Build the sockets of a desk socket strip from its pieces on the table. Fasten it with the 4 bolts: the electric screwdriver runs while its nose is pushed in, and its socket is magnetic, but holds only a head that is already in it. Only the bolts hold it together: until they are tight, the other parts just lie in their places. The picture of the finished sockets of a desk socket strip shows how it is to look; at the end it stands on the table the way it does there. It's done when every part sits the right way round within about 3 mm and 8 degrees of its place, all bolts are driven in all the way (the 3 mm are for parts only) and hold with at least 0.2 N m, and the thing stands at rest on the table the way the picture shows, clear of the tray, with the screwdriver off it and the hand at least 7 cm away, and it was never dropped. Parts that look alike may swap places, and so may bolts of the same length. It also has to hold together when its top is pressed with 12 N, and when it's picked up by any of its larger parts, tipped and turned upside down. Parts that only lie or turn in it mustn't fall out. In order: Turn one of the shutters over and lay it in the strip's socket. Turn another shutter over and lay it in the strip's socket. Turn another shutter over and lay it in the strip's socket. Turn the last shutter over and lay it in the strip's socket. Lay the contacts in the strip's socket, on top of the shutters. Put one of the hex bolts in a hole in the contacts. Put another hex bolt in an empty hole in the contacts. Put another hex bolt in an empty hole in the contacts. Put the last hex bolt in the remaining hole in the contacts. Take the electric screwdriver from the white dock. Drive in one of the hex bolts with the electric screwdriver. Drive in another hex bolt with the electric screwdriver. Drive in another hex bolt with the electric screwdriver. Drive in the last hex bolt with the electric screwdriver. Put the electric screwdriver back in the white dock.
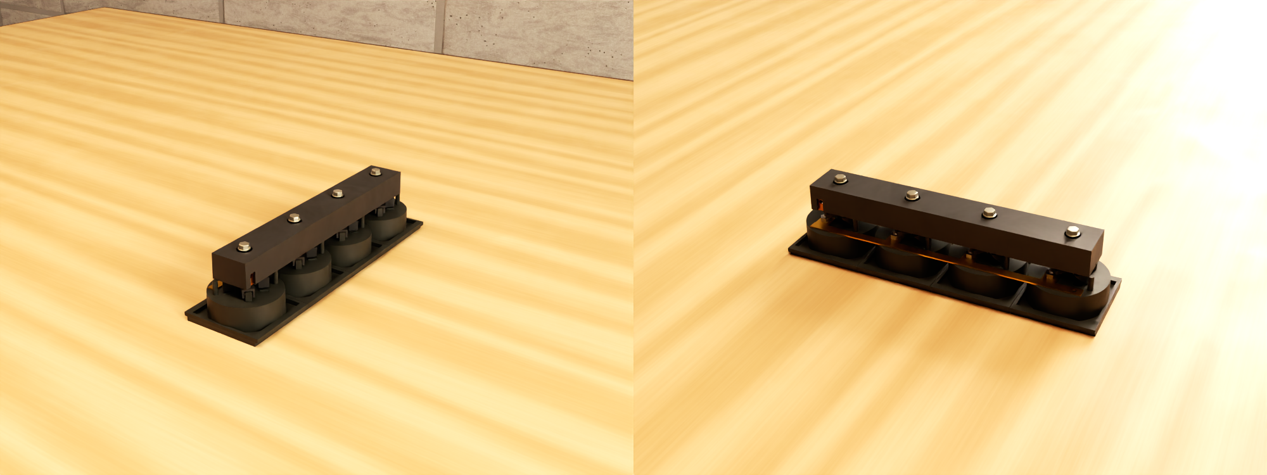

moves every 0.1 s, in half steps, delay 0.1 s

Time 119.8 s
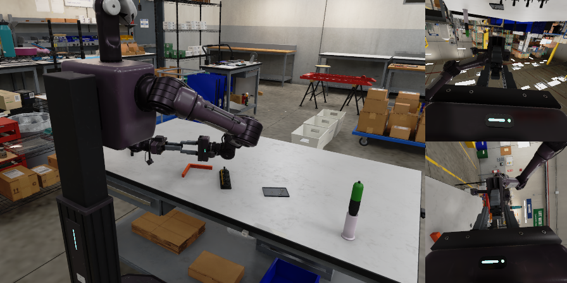C521 R467636582401500517500400501025e531589500 L469635582599500483517500599025e344589613

hold
hold
hold
hold
hold
hold
hold
hold
hold
R499498499
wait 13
L499498499500500500514
L499498499500500500511
hold
hold
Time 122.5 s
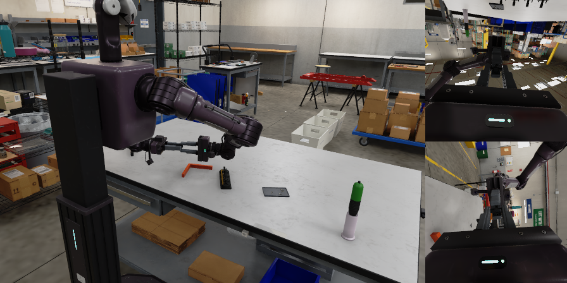C521 R467635582401500517500400501024e531589501 L469635582599500484516500599025e344588613

hold
R503498497 L494500500
R510498496 L487500501
R524504497497502494500 L474504507504500504500e484482504
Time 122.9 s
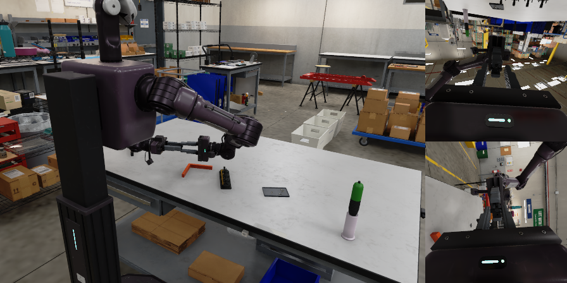C521 R468635582401500517500400501024e531589501 L469635582599500483517500599036e344588613

R540512499493504487500 L460508518509500510500
R558522507487508477500 L452518536518502522500
R574532513482512465500 L447530554526504534500
R584540518476514457500 L446538569534508542500
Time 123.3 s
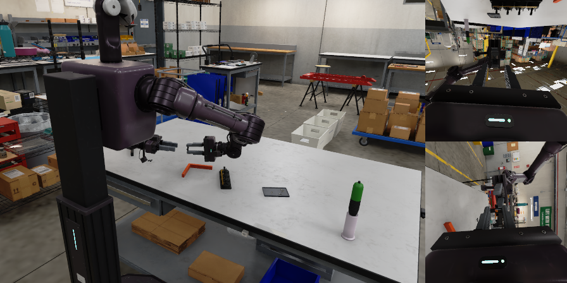C521 R477638583403511520491401507024e533585500 L461638586598510483517495598036e337581613

R590546521474518448500e514454509 L447544579539510551500
R594548522471522445500 L447546584542514557500
R594548522474526445500 L444546587540518558500
R592548524474526445500 L441546590537522558500e520464519
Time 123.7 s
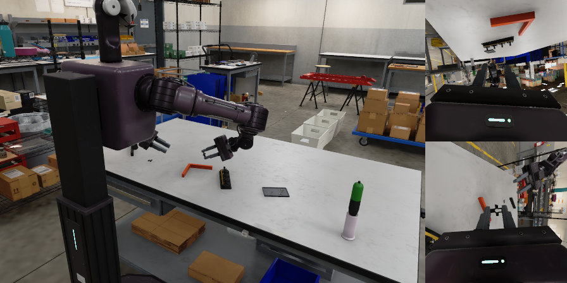C521 R497648587417549527459414529024e536576501 L449647603586549485530476592036e328567612

R595548524477528445500 L440544591536524559500
R594544525479528448500 L440542591533526559500
R587542521481526453500 L438540589529530561500e578474543
R570538514486522461500 L438538587523530560500
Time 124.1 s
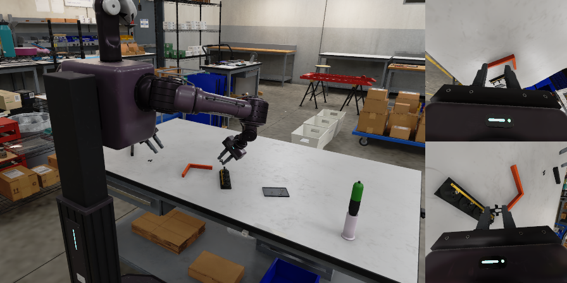C521 R520660594454584529437446556024e535571507 L434659626548587491561473575036e339559619

R549536509493516471500 L441538584520530557500e606478541
R525530504495510483500 L450540570516528550500
R508518500 L464540552513522540500
R500510497 L476542530507514526500
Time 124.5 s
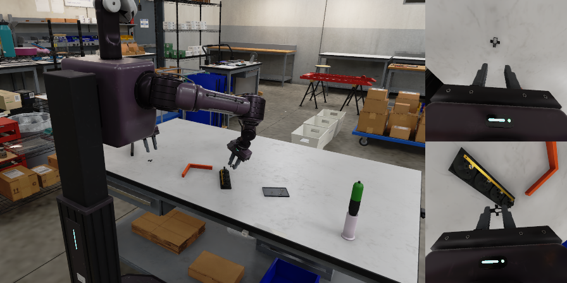C521 R530667596473592527435462566024e534571510 L423666642513599497581491558036e354556624

L488542514504508513500
L496532504
L499522499501500501500
L499512496
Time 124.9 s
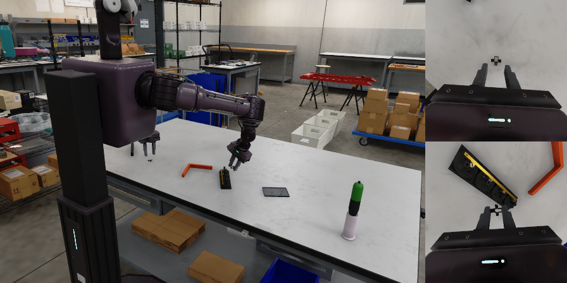C521 R530668596473593527435462566024e534571510 L420674647500600500585500552036e363559626

hold
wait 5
L499498499
hold
hold
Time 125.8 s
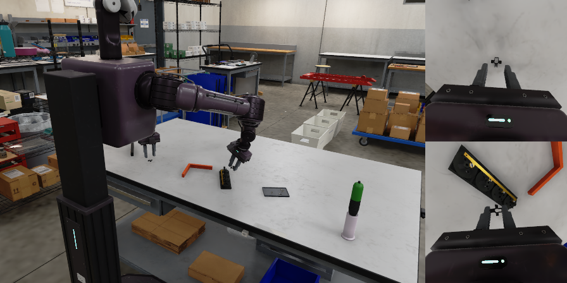C521 R530668596473593527435462566024e534571510 L419676647500600500585500552036e364560626

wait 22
R492500500
R483504499
R470508500
R463510501500502500500
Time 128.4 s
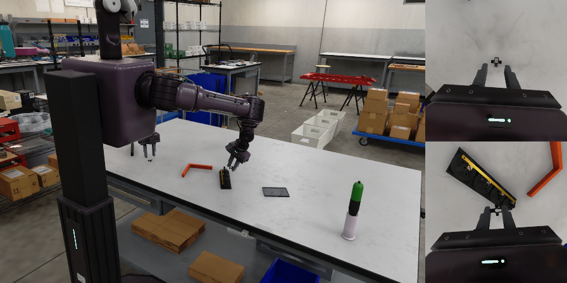C521 R527670596473593527435462566024e534572510 L419676647500600500585500552036e364560626

R467510500
R479508498
R490502498500500500500
hold
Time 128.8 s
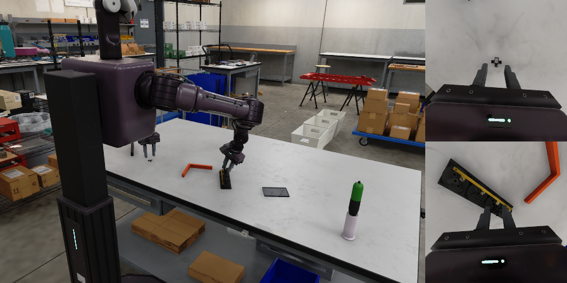C521 R522671596474593527436462567024e533574510 L419676647500600500585500552036e364560626

hold
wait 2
R499502499
R499506499
R497508497
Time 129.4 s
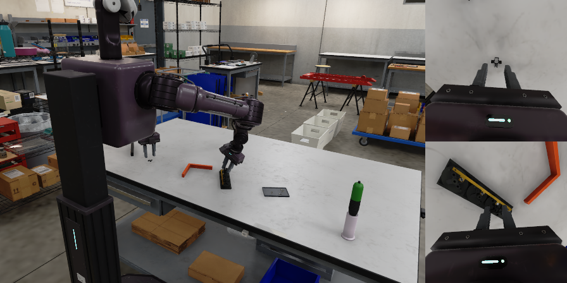C521 R522672596473593527436462567024e533574510 L419676647500600500585500552036e364560626

R497506497
R499504499
R497502500
R496500501
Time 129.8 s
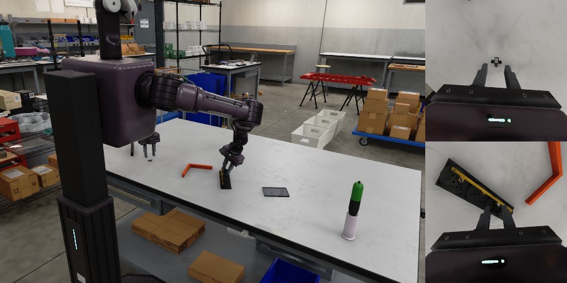C521 R522673597474593527436462567024e533575511 L419676647500600500585500552036e364560626

R493500501499498499500
R494500500493496493500
R496500501484496482500
R497500503478498476500
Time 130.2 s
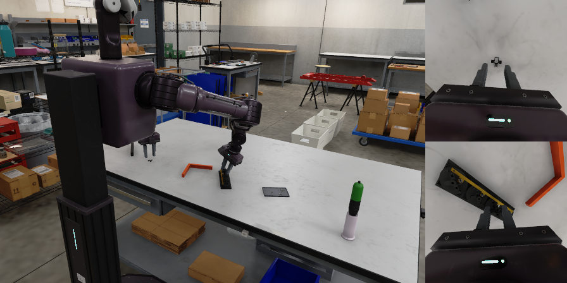C521 R521674597477595522433468567024e532575513 L420676647500600500585500552036e364560626

R496500501477498475500
R497500500477498478500
R497500500477498478500
R496502498480498478500
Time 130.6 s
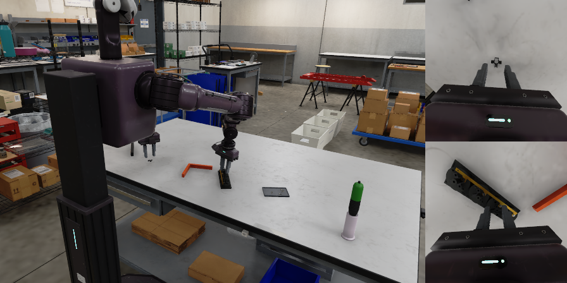C521 R520674598494600505428492569024e527573525 L419676647500600500585500552036e364560626

hold
R497502497500500500500
R500504497504500504500
R500506497
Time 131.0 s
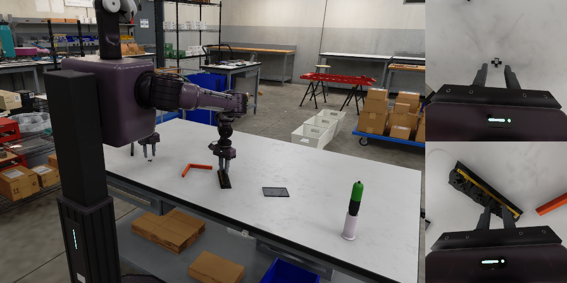C521 R520675598500600499428501569024e522573532 L419676647500600500585500552036e364560626

R499506499
R497506500500498500500e491498511
R499504499
R499502499500498500500
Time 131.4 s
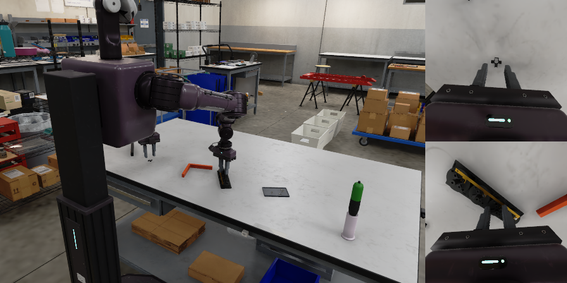C521 R520677598500600499427500568024e522573532 L419676647500600500585500552036e364560626

R499502499
R497502497500498500500
R496502498
R496504498500498500500
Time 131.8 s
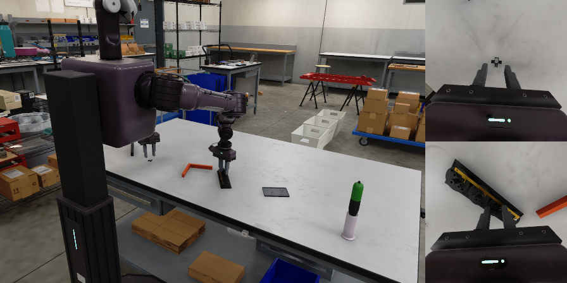C521 R520677598500600499426500567024e521573533 L419676647500600500585500552036e364560626

hold
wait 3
R497504500501500501514
R497504500501500501509
hold
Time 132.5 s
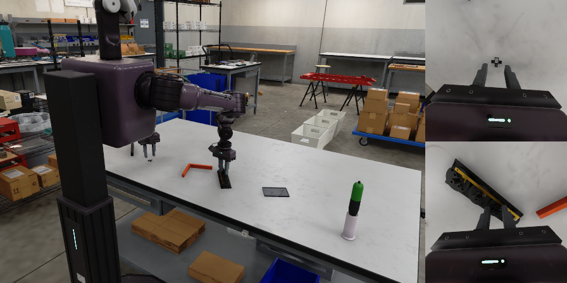C521 R520677598500600499426501567024e521573534 L419676647500600500585500552036e364561626

hold
hold
R500500494
R497490497
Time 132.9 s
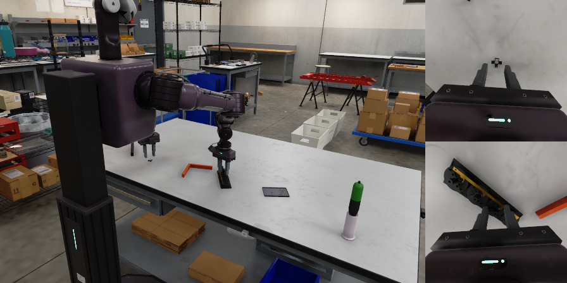C521 R519678599500600499426500567033e521573533 L419676647500600500585500552036e364561626

R497476497
R497466497
R500458497
R500454497
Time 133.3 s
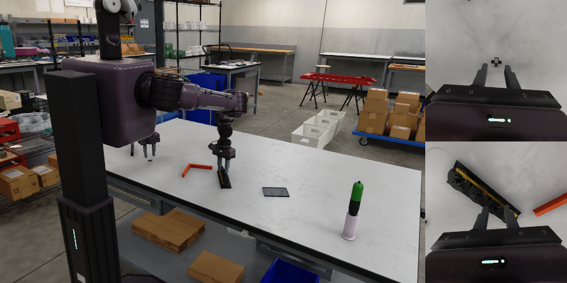C521 R519674599500600499426500567033e522571532 L419676647500600500585500552036e364560626

R500462497
R500474497
R500486497
hold
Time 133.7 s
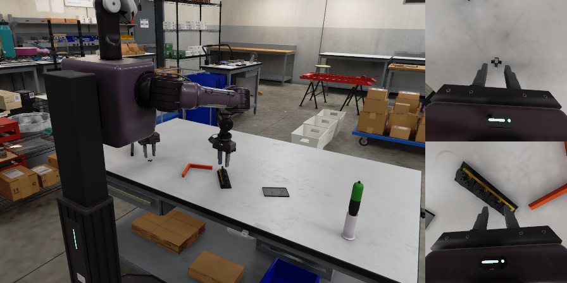C521 R519666599500600500426500567033e525568531 L419676647500600500585500552036e364560626

hold
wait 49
R500496497 L499496499
R500484497 L500484497
R500468497 L501470499
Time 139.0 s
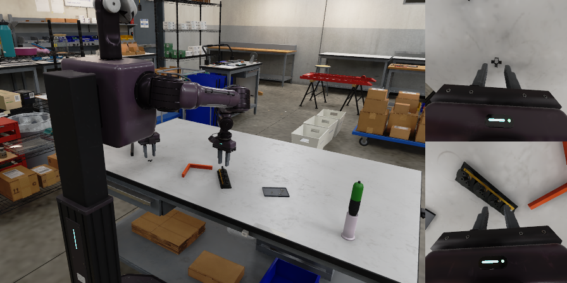C521 R519665599500600499426500567033e525567531 L419676647500600500585500552036e364560626

R500450497 L500450497
R500438497e506460500 L499436496
R502446496e504452504 L500444497
R500460497 L500462497e501482501
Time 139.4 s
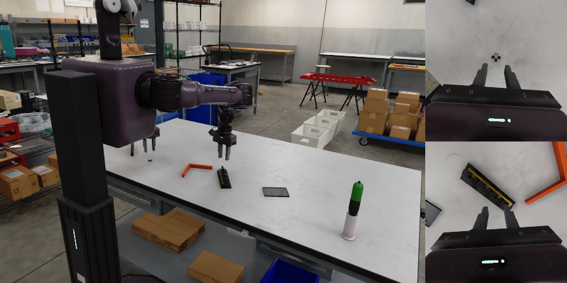C521 R519656599500600500426500567033e527562529 L420666647500600500585500552036e360556626

R500480497 L500480497
hold
hold
R499496499
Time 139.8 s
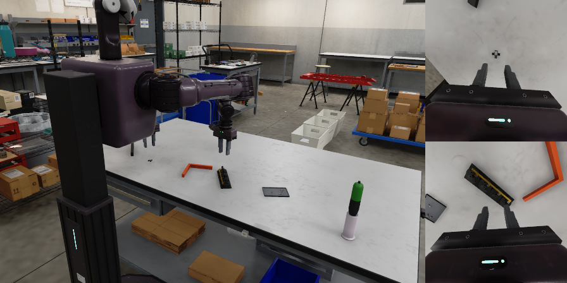C521 R519651599500600499426500567033e527556530 L420661647500600500585500552036e359553625

hold
R499506496 L499504499
R500522497e497526506 L499520499e507526502
R500538497e497544506 L500538497e507544502
